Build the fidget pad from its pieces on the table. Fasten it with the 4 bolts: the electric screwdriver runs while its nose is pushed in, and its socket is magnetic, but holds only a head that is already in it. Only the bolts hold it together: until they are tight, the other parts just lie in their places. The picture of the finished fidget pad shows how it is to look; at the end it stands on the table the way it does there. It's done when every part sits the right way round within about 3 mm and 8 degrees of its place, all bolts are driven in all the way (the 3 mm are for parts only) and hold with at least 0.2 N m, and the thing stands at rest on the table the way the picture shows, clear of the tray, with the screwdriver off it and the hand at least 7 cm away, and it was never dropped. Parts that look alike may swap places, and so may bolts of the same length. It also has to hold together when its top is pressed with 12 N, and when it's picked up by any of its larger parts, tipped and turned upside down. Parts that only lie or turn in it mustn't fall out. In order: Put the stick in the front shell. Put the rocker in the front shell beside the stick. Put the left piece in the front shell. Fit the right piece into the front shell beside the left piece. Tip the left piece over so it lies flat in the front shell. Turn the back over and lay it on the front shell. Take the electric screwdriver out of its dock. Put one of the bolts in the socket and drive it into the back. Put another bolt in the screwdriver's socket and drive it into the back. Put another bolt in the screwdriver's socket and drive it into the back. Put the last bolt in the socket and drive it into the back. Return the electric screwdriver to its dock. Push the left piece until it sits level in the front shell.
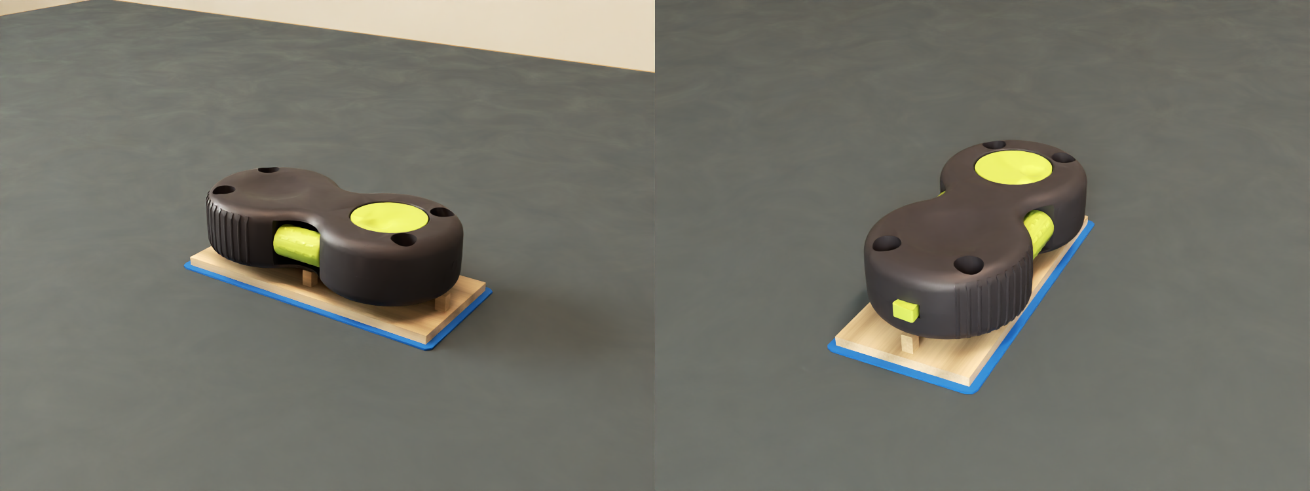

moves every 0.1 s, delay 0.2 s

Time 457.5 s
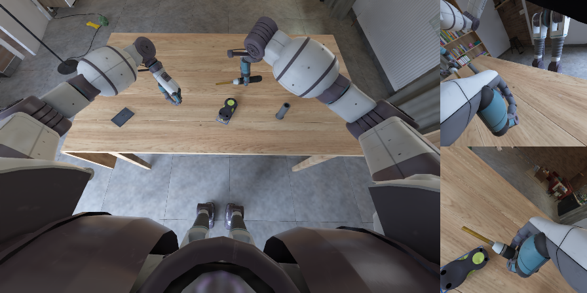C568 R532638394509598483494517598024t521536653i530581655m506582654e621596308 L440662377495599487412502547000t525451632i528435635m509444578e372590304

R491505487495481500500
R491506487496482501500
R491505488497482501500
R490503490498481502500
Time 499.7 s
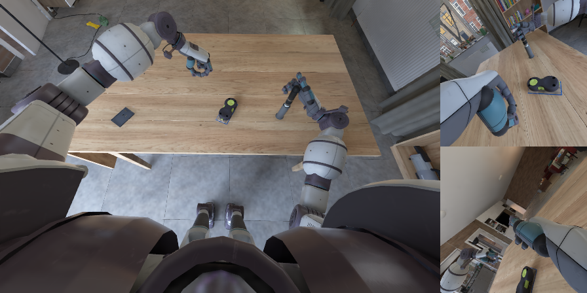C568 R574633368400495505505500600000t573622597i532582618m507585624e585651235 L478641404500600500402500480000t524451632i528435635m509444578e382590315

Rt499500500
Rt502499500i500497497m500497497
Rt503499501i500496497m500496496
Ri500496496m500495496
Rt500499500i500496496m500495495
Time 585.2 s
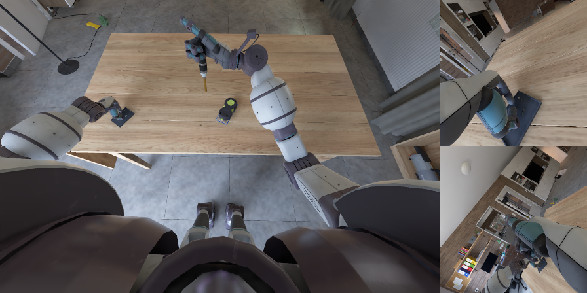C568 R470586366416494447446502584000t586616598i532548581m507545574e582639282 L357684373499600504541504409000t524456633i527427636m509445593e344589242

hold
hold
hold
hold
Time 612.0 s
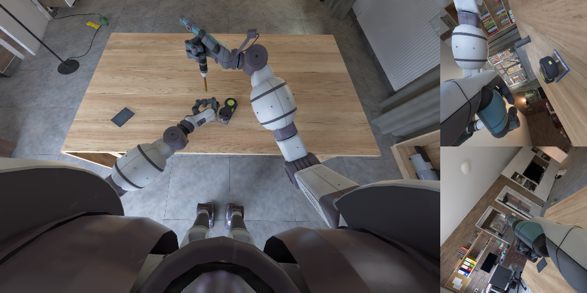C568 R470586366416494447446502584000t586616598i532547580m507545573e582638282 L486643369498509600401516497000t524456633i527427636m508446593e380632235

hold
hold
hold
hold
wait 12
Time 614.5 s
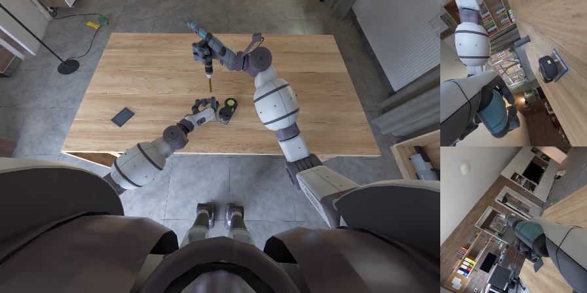C568 R477591370416494447447501585000t586616598i532547580m507545573e584639282 L485644371497511599401516496000t524456633i527427636m508446593e379631237

R537533521 L480524538490491504500
R534531518i500501496 L480527541489490504500
R530530515 L480525542489490505500
R522528510 L483521539488491505500
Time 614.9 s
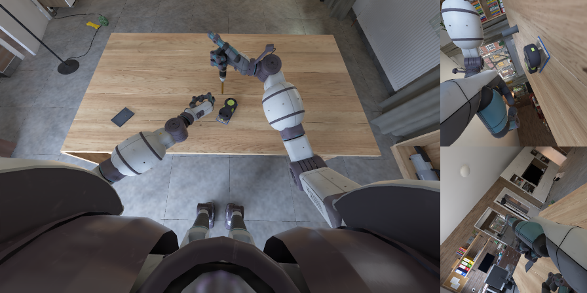C568 R491604378415494447447500585000t586616598i532547580m507545573e587638280 L477653384485521597402510483000t524456633i527427636m508446593e375626251

R513524506 L486516536487493505500
R505517503 L489510532485495505500
R502512501 L492504527483497505500
R501507500 L493499524481498505500
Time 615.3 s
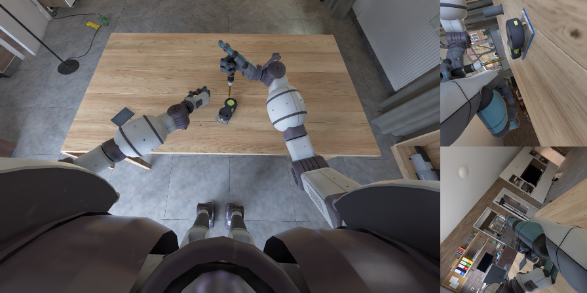C568 R499615382415494447447500585000t586616598i531547580m507545573e588638280 L470662400472535589404499470000t524456633i527427636m508446593e375621269

L494497523480499504500e495456553
R500500500501500499500 L497497521481501503500
L501496518481503502500
L507497514482506501500
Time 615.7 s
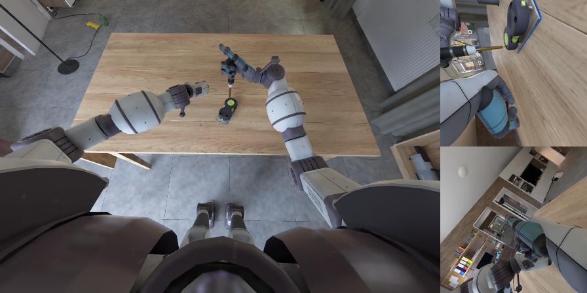C568 R500618382416494447447500585000t586616598i531547580m507545573e587638280 L467663409467554578406485470000t524456633i527427636m508446593e373606290

L512496512483508499500
L517497510483510497500
L520496509484511495500
L522497509485512494500
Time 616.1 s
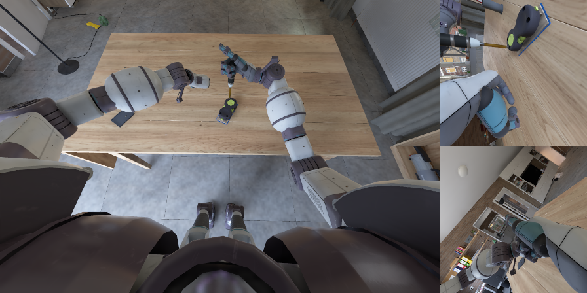C568 R500618382416495447447500585000t586616598i531547580m507545573e587638280 L470663414472570566404478483000t524456633i527427636m508446593e374592305

L522500509486512494500
L523504509488513493500
L525509508491513490500
L527513507494513488500
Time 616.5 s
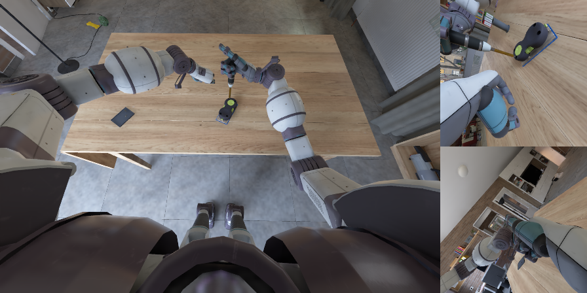C568 R500618382416495447447500585000t586616598i531547580m507545573e587638280 L480663418490584553401485506000t524456633i527427636m508446593e382581319

L528515506496513487500
L529517506497513487500
L529519507497513486500
L528519507497513487500
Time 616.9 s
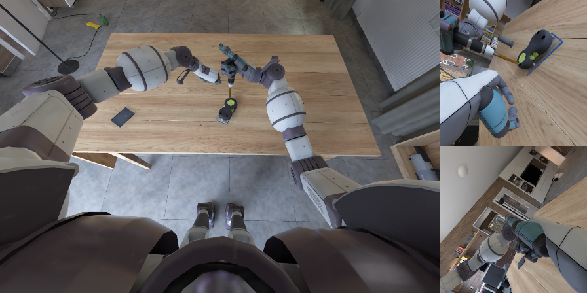C568 R500618382416495447447500585000t586616598i531547580m507545573e587638280 L491668420511587547402501522000t524456633i527427636m508446593e389587321

L524518506498511489500
L518513505499508491500
L512509503499505494500
L506504501500503497500
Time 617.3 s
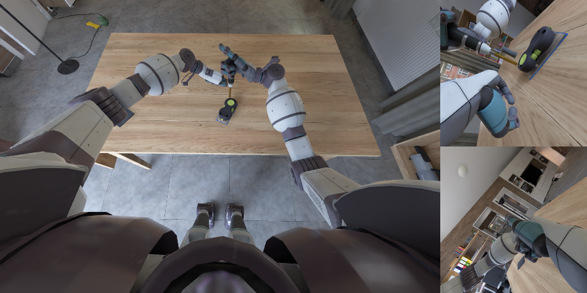C568 R500618382416495447447500585000t586616598i531547580m507545573e587638280 L502675423534585540409519538000t524456633i527427636m508446593e405600322

L503501500
hold
L500500500500500500500
hold
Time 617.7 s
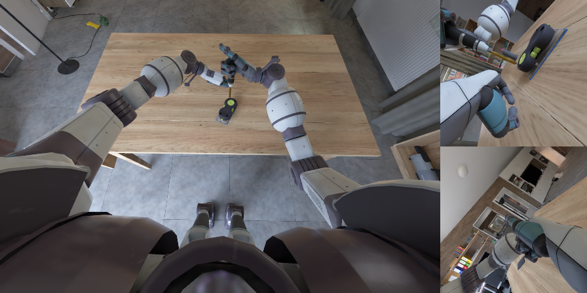C568 R500618382416495447447500585000t586616598i531547580m507545573e587638280 L505677423539584538412523541000t524456633i527427636m508446593e412603324

hold
hold
hold
hold
hold
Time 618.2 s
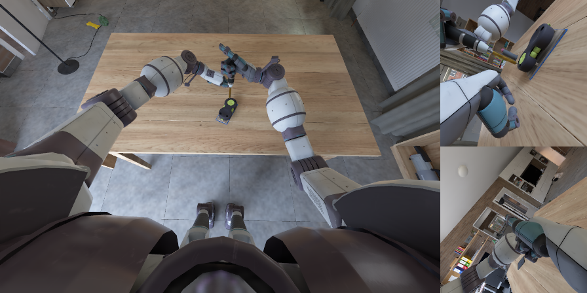C568 R500618382416495447447500585000t586616598i531547580m507545573e587638280 L505677423539584538412523542000t524456633i527427636m508446593e412603324

hold
hold
hold
hold
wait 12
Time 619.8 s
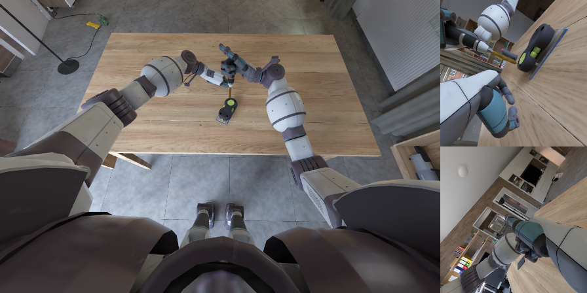C568 R500618382416495447447500585000t586616598i531547580m507545573e587638280 L505677423539584538412523541000t524456633i527427636m508446593e412603324

hold
hold
hold
hold
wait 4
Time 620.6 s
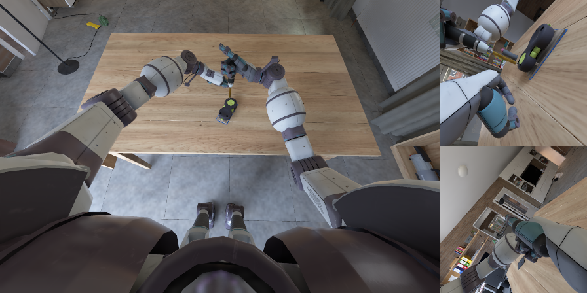C568 R500618382416495447447500585000t586616598i531547580m507545573e587638280 L505677423539584538412523541000t524456633i527427636m508446593e412603324

hold
hold
hold
hold
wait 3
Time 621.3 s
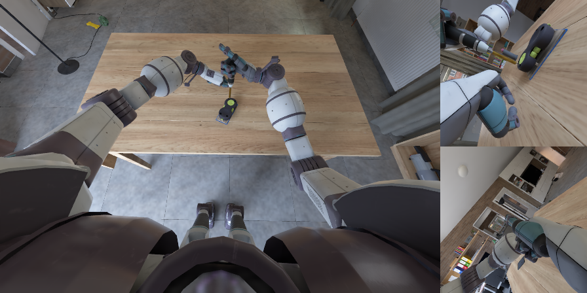C568 R500618382416495447447500585000t586616598i531547580m507545573e587638280 L505677423539584538412523541000t524456633i527427636m508446593e412603324

hold
L496500499499499500500
L492499499498497501500e490496499
L482496497497493501500
L474492495495489502500
L466490493493486502500
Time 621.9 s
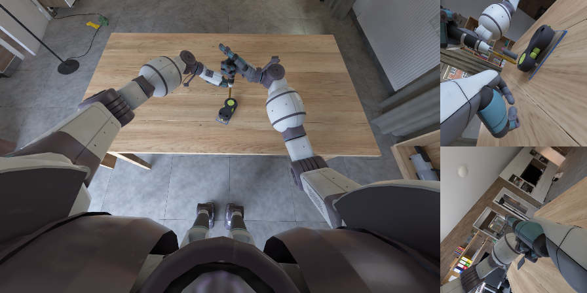C568 R500618382416495447447500585000t586616598i531547580m507545573e587638280 L503677423537585538410523538000t524456633i527427636m508446593e410602323

L465489492492484502500e460485487
L466490490492483502500
L469490489492483502500
L474491487492483502500
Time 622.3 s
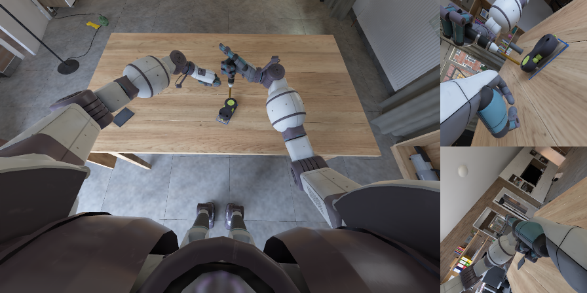C568 R500618382416495447447500585000t586616598i531547580m507545573e587638280 L489673420527589536404522517000t524456633i527427636m508446593e396599318

L478491485492483503500e468475492
L481491485492483503500
L482493483491483502500
L484496483491482502500
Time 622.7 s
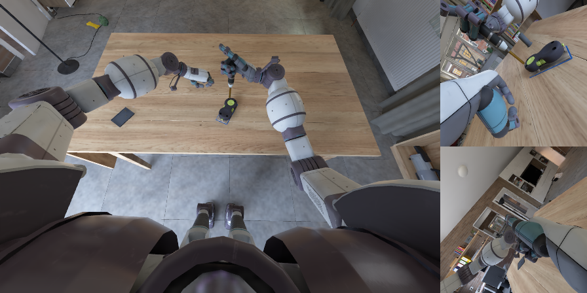C568 R500618382416495447447500585000t586616598i531547580m507545573e587638280 L478670414515594531402519490000t524456633i527427636m508446593e381590314

L485496484491482503500
L489495483492483503500
L493496480491483502500
L498498478491483502500
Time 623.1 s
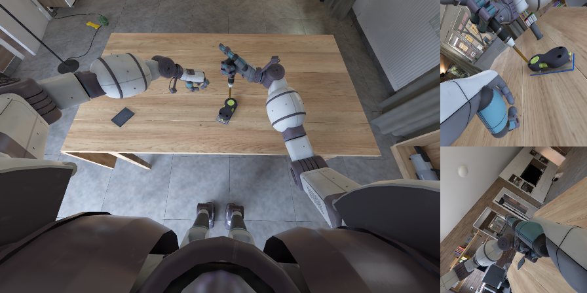C568 R500618382416495447447500585000t586616598i531547580m507545573e587638280 L471668407505598522408513464000t524456633i527427636m508446593e372580312

L502498478491482503500
L503498478492482503500
L503498479492482503500e498503496
L502498478492482503500
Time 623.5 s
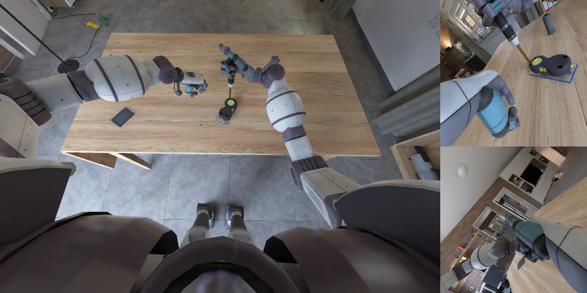C568 R500618382416495447447500585000t586616598i531547580m507545573e587638280 L470667398498599510419504441000t524456633i527427636m508446593e368577309

L503498477491483503500
L507500475491483503500
L513500474491483503500
L519501472492482503500
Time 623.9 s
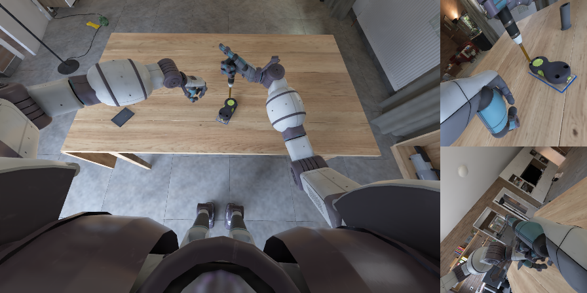C568 R500618382416495447447500585000t586616598i531547580m507545573e587638280 L472667387493600495439492421000t524456633i527427636m508446593e368580307

L522503471492483503500
L523504472492484503500
L522503475493486503500
L518502480494490503500e514508509
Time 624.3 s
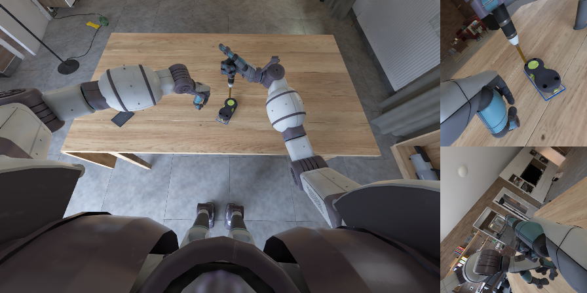C568 R500618382416495447447500585000t586616598i531547580m507545573e587638280 L479667376493598484457482411000t524456633i527427636m508446593e371585308

L512501487496494502500
L506500493498497501500
hold
hold
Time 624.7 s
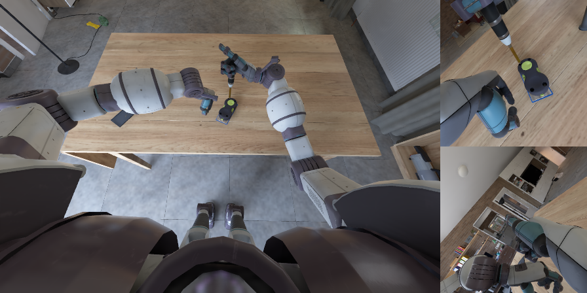C568 R500618382416495447447500585000t586616598i531547580m507545573e587638280 L485668368493597475471474408000t524456633i527427636m508446593e377589311

hold
hold
hold
hold
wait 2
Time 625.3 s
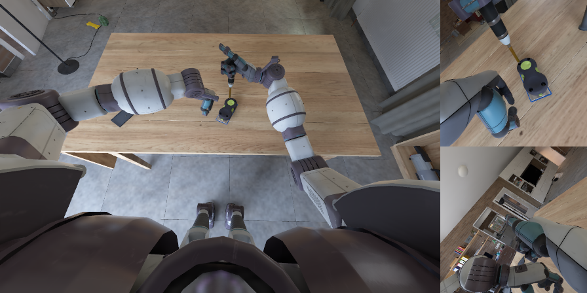C568 R500618382416495447447500585000t586616598i531547580m507545573e587638280 L485668368492597475471474408000t524456633i527427636m508446593e377589311

hold
hold
hold
hold
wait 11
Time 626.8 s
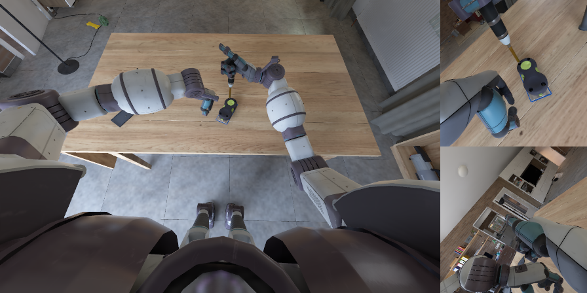C568 R500618382416495447447500585000t586616598i531547580m507545573e587638280 L485668368492597475471474408000t524456633i527427636m508446593e377589311

hold
hold
hold
hold
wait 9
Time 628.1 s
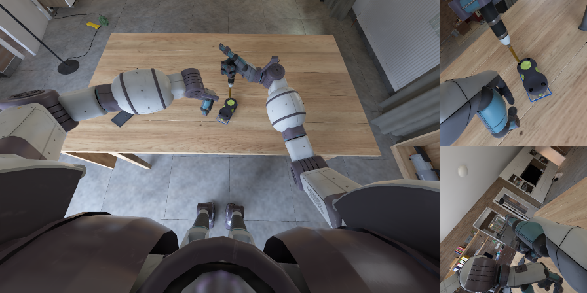C568 R500618382416495447447500585000t586616598i531547580m507545573e587638280 L485668368492597475471474408000t524456633i527427636m508446593e377589311

hold
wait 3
R499501500
R499504501
R499505501
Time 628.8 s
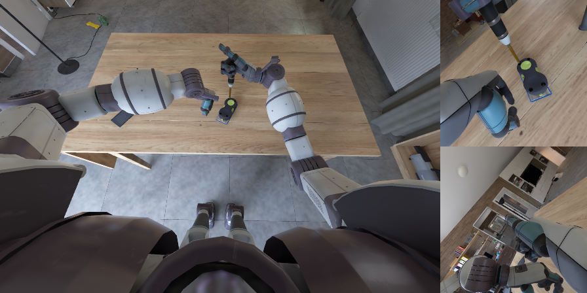C568 R500618382416495447447500585000t586616598i531547580m507545573e587638280 L485668368492597475471474408000t524456633i527427636m508446593e377589311

R499505501
R500505501
R500506500
R501505500
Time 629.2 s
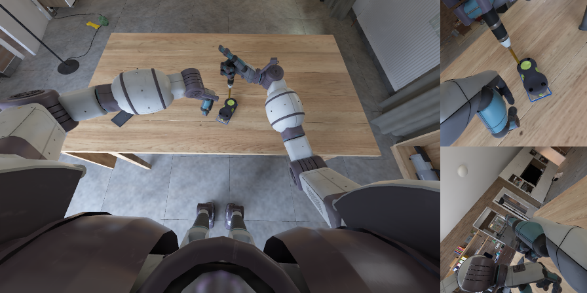C568 R499620383416495447447500585000t586616598i531547580m507545573e586638280 L485668368492597475471474408000t524456633i527427636m508446593e377589311

R500504500
R500504500
R499504499
hold
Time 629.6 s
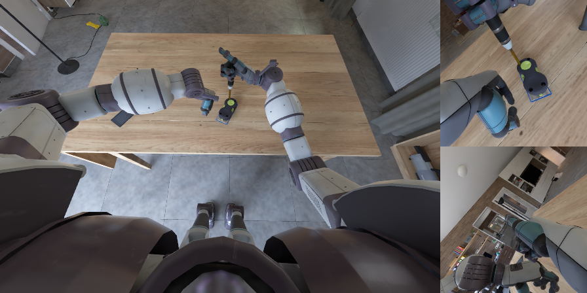C568 R500623383416495447447500585000t586616598i531547580m507545573e586639280 L485668368492597475471474408000t524456633i527427636m508446593e377589311

R500500500
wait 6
R500500500
R500501500
R500503500
hold
R500503500
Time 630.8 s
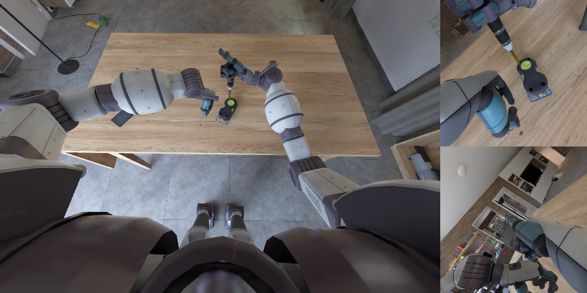C568 R500623383416495447447499585000t586616598i531547580m507545573e586639280 L485668368492597475471474408000t524456633i527427636m508446593e377589311

R500503500
hold
R501503501
R501503501
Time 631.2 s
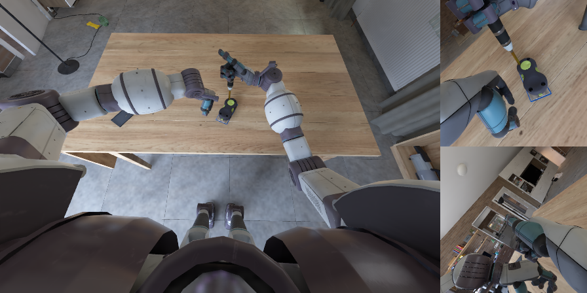C568 R499624383416496447447499585000t586616598i531547580m507545573e586639280 L485668368492597475471474408000t524456633i527427636m508446593e377589311

hold
R500503500
R501504500
hold
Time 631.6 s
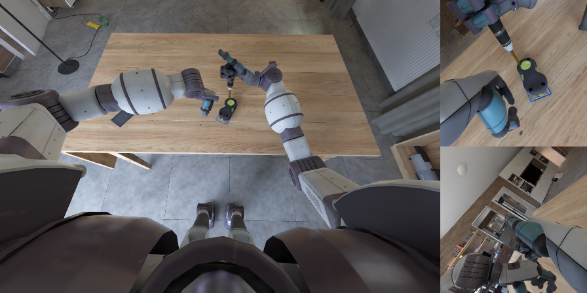C568 R499624383416496447447499585000t586616598i532547580m507545573e586639280 L485668368492597475471474408000t524456633i527427636m508446593e377589311

R501503501
hold
hold
hold
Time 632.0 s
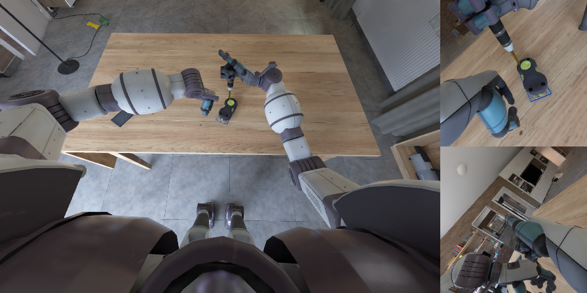C568 R499625383416496447447499585000t586616598i532547580m507545573e586639280 L485668368492597475471474408000t524456633i527427636m508446593e377589311

hold
hold
Re483506496
hold
